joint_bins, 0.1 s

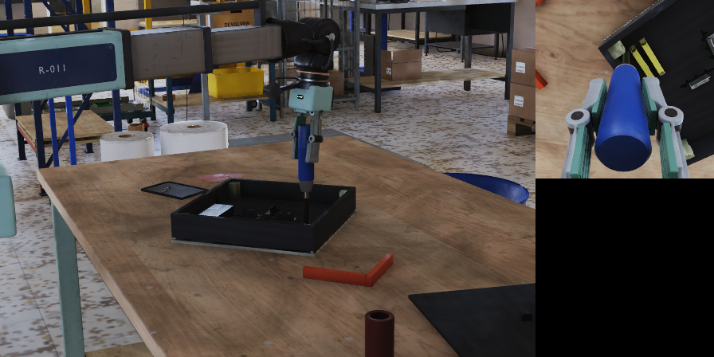R joints -12 91 137 137 -1 -99 -2, 735 148 198, -14 -3 -99, -25 97 0, 31. Torso joints 685. Base. Camera 16 -1396 583, 37 90 -25, 92 -39 -2

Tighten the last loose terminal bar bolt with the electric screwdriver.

128 128 128 128 128 128 128 57 128 128 128 128
